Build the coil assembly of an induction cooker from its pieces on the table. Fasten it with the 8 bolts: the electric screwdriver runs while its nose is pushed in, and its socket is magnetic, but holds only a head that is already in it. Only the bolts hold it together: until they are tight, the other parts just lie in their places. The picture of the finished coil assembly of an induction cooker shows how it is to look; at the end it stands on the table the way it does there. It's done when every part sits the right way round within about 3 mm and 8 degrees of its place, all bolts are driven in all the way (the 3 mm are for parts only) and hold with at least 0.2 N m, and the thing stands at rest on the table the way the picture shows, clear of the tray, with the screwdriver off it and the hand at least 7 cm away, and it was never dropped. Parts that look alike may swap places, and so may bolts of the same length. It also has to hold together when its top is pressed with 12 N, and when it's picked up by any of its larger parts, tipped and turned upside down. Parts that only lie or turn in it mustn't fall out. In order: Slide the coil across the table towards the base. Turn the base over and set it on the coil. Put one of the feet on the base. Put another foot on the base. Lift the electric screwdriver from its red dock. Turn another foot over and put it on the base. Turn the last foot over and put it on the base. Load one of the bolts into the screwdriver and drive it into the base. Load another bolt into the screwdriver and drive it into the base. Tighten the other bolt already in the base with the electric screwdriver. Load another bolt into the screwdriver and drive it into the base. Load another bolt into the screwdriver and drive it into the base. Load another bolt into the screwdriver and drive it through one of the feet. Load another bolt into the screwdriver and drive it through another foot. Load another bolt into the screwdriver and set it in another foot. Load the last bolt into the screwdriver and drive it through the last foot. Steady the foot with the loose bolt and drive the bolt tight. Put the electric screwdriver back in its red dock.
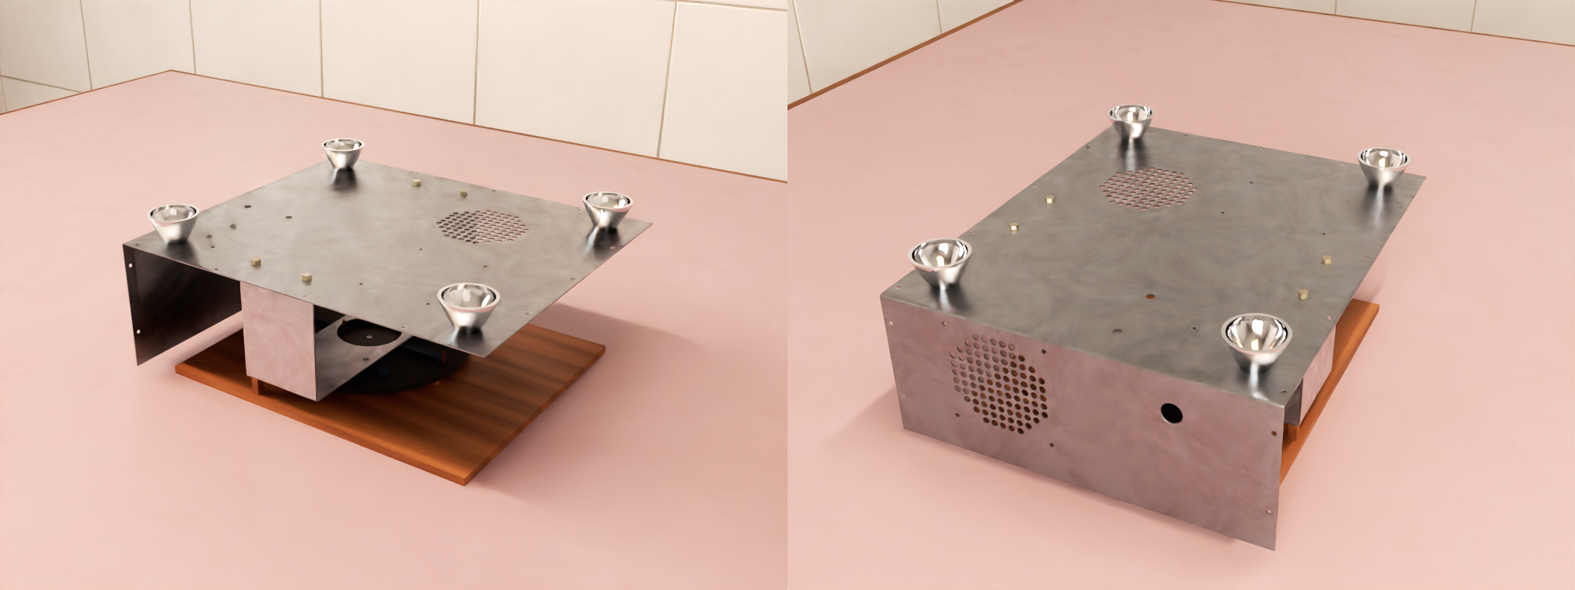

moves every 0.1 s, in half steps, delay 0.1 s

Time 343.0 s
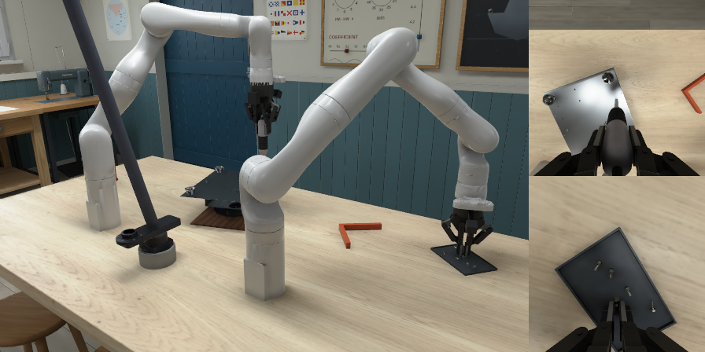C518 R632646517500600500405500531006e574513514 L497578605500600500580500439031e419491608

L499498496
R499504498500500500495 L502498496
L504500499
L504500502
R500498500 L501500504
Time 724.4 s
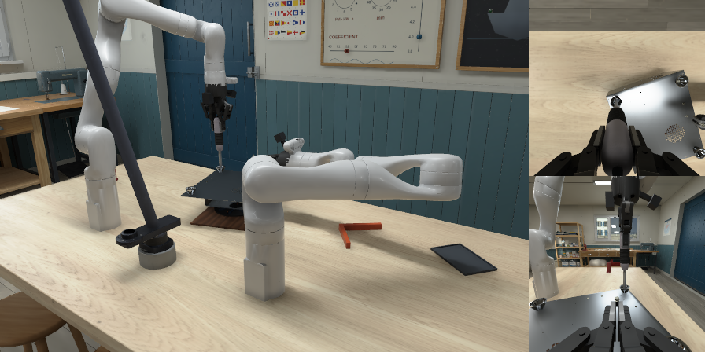C518 R491603605421509560560500580002e602585495 L457582638501600501580500440031e386479610

hold
hold
hold
hold
hold
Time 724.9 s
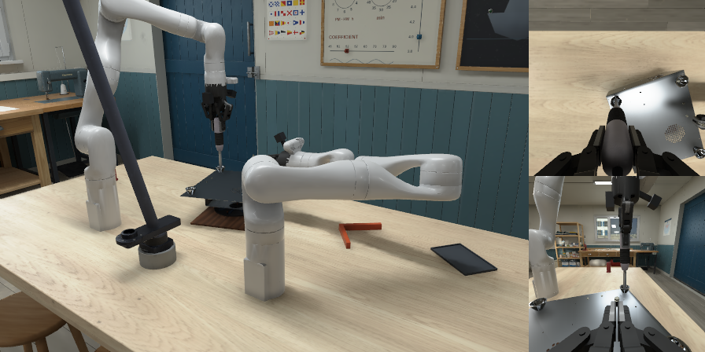C518 R491603605421509560560500580002e602585495 L457582638501600501580500440031e386479610

hold
hold
hold
hold
hold
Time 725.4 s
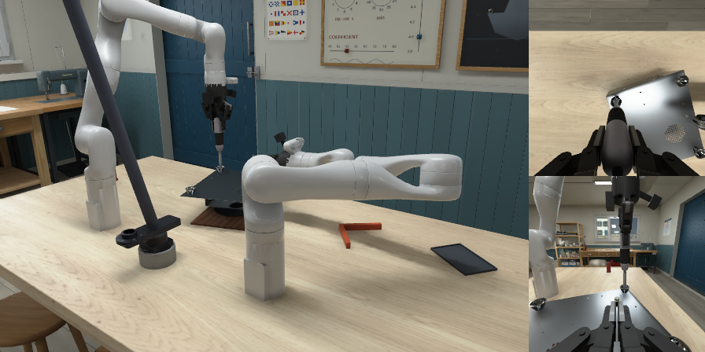C518 R491603605421509560560500580002e602585495 L457582638501600501580500440031e386479610

hold
hold
hold
hold
hold
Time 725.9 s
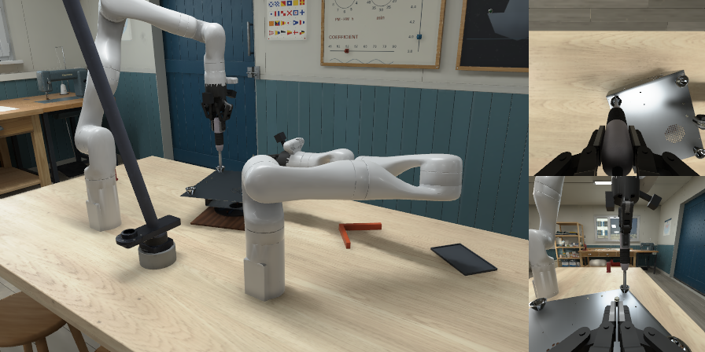C518 R491603605421509560560500580002e602585495 L457582637501600501580500440031e386479610

hold
hold
hold
hold
hold
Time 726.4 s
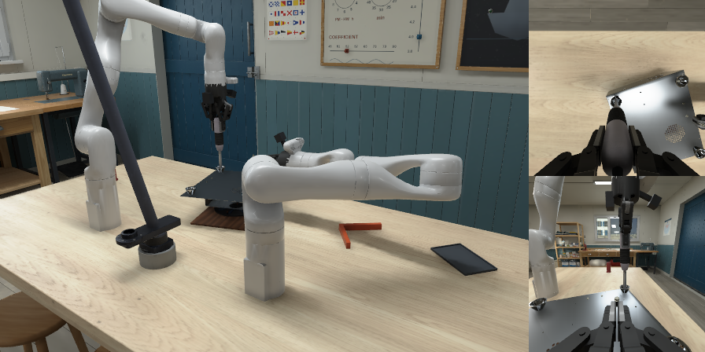C518 R491603605421509560560500580002e602585495 L457582638501600501580500440031e386479610

hold
hold
hold
hold
hold
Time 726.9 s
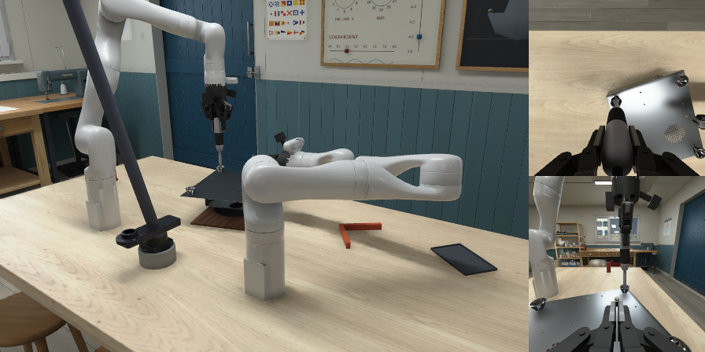C518 R491603605421509560560500580002e602585495 L457582637501600501580500440031e386479610

hold
hold
hold
hold
hold
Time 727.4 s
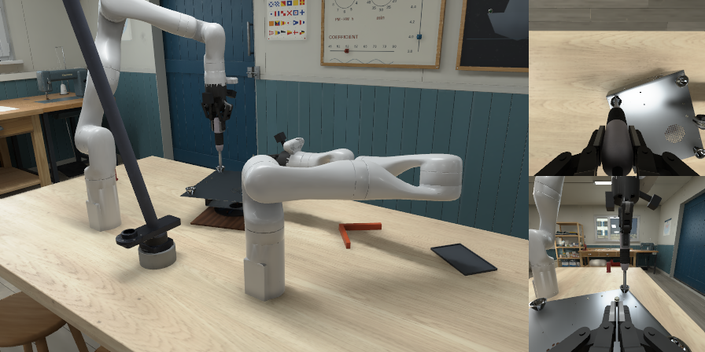C518 R491603605421509560560500580002e602585495 L457582638501600501580500440031e386479610

hold
hold
hold
hold
hold
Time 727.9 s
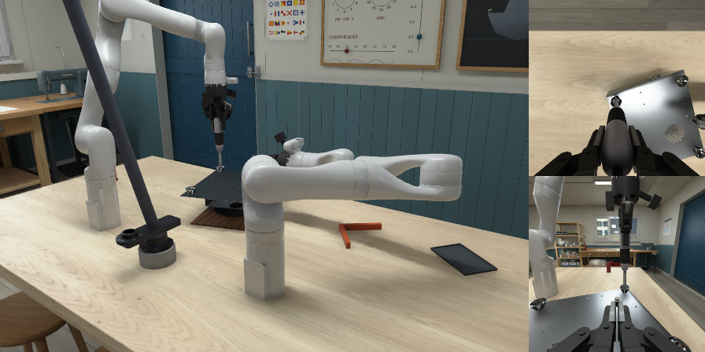C518 R491603605421509560560500580002e602585495 L457582638501600501580500440031e386479610

hold
hold
hold
hold
hold
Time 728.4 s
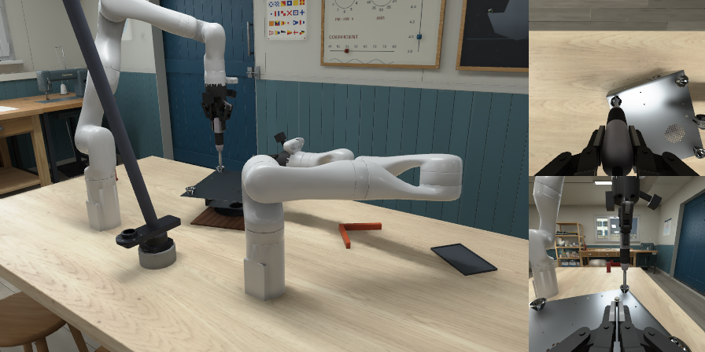C518 R491603605421509560560500580002e602585495 L457582638501600501580500440031e386479610

hold
hold
hold
hold
hold
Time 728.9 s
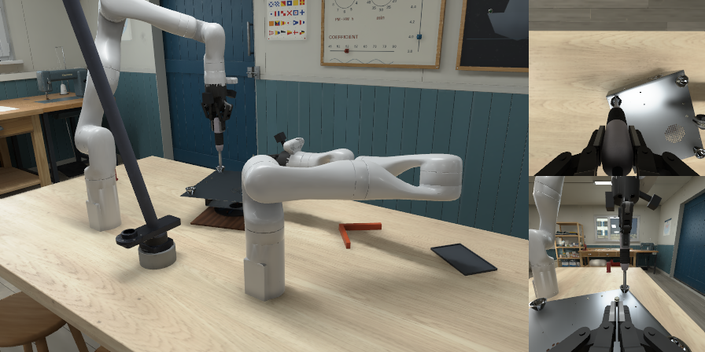C518 R491603605421509560560500580002e602585495 L457582638501600501580500440031e386479610

hold
hold
L498508497
L498502497
L498498497
